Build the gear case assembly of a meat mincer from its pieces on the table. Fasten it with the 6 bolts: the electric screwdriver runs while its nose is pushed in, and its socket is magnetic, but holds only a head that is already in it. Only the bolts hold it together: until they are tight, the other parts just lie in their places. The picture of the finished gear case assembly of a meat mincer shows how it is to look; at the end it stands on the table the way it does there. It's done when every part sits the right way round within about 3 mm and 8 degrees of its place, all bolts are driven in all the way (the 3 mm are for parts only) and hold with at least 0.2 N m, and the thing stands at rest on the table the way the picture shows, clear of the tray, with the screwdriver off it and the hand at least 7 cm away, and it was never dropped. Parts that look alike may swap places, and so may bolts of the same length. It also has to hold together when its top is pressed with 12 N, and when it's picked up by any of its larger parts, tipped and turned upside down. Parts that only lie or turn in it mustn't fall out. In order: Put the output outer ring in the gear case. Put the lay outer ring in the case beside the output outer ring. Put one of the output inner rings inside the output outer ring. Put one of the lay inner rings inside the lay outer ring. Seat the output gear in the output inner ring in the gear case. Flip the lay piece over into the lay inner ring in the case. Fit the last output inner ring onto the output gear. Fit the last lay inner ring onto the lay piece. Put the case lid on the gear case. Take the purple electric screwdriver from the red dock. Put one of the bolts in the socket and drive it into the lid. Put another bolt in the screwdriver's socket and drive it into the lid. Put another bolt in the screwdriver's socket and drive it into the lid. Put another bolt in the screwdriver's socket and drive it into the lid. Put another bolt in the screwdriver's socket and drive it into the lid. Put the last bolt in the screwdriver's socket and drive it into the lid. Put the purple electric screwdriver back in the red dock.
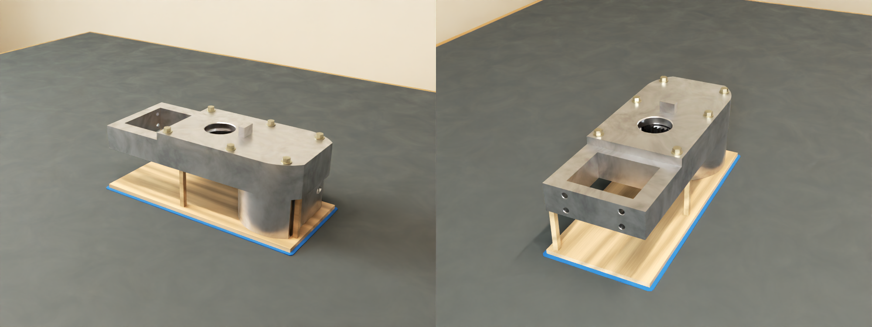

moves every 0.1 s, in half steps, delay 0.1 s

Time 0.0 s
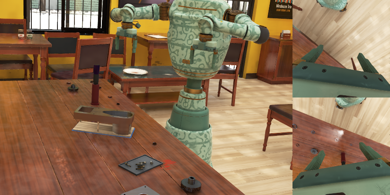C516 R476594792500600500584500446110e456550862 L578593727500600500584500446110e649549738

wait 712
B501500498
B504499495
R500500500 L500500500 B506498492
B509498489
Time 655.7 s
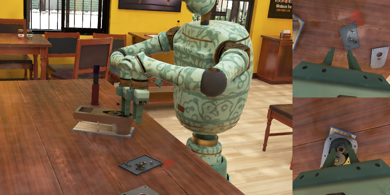C516 R486641657500600500540500409036e470591728 L500623588500600500529500404040e558570546

R500484500
hold
hold
hold
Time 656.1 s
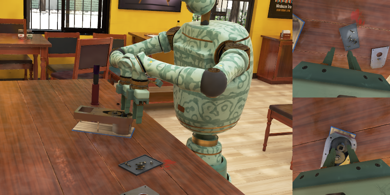C516 R485639657500600500541500409036e470591728 L500623588500600500529500404040e558570546

R501498502500500500477
hold
hold
hold
hold
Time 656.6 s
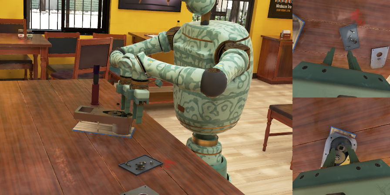C516 R485638657500600500541500409036e470590728 L500623588500600500529500404040e558570546

hold
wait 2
R502502499
R502506499
R501508502
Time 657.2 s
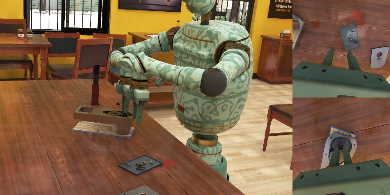C516 R485639657500600500541500409013e470591728 L500623588500600500529500404040e558570546

R501506502
R501504502
R500504500
R500504500
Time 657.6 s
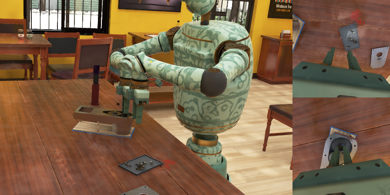C516 R486640657500600500541500409013e470592728 L500623588500600500529500404040e558570546

hold
hold
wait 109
R500498500
R501492502
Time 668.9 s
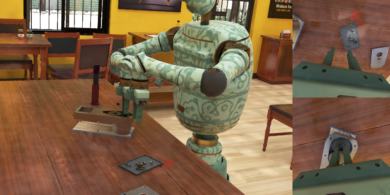C516 R485641657500600500541500409013e470592728 L500623588500600500529500404040e558570546

R500482509
R498472522
R496468543500500500530
R492472568
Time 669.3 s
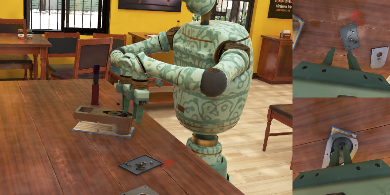C516 R485637659500600500541500409013e469589730 L500623588500600500529500404040e558570546

R490480587e509484588
R488490600
R489498606
R488506609
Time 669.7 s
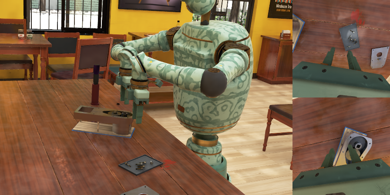C516 R483633676500600499541499409043e471585748 L500623588500600500529500404040e558570546

R489510606
R486514605
R488516604
R489520606
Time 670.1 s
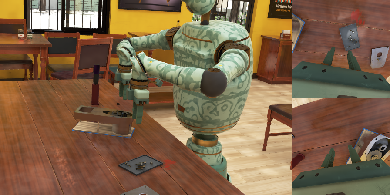C516 R480635698500600499541499409043e482581771 L500623588500600500529500404040e558570546

R489524606
R488528604
R487530602
R489534601
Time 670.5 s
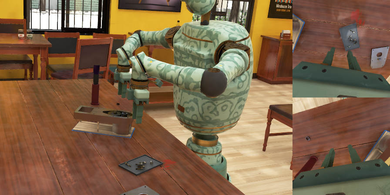C516 R477640720500600500541500409043e497572789 L500623588500600500529500404040e558570546

R489540601
R490542599
R490544592
R490542583
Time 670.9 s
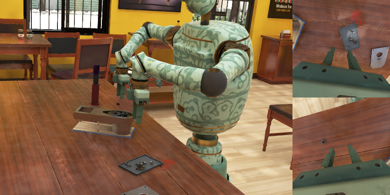C516 R475648741500600500541500409043e508560797 L500623588500600500529500404040e558570546

R492534566
R494522544
R497512524
R499504510
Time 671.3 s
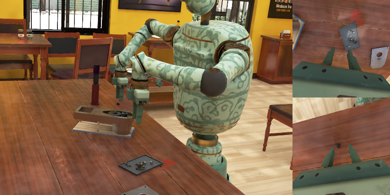C516 R473656756500600500541500409043e512557798 L500623588500600500529500404040e558570546

hold
hold
hold
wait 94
R500500500500500500486
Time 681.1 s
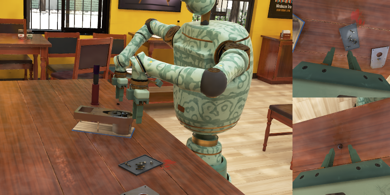C516 R473656757500600500541500409043e512556798 L500623588500600500529500404040e558570546

R500510500
R497522504
R497528504
R499528503
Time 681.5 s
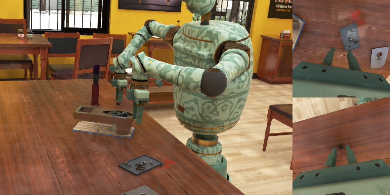C516 R472659757500600500541500409029e511558798 L500623588500600500529500404040e558570546

R501522502
R500514500
R500506500
R500504500
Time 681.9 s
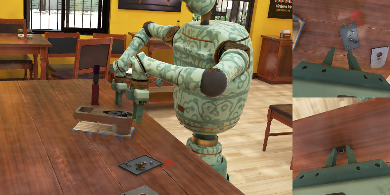C516 R472664757500600500541500409029e509561797 L500623588500600500529500404040e558570546

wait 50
R500500500
R500496500500500500497
R500494500
hold
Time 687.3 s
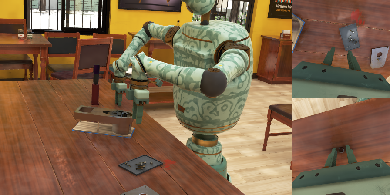C516 R472663757500600500541500409026e509561797 L500623588500600500529500404040e558570546

R500498500500500500497
hold
R500500500500500500497
hold
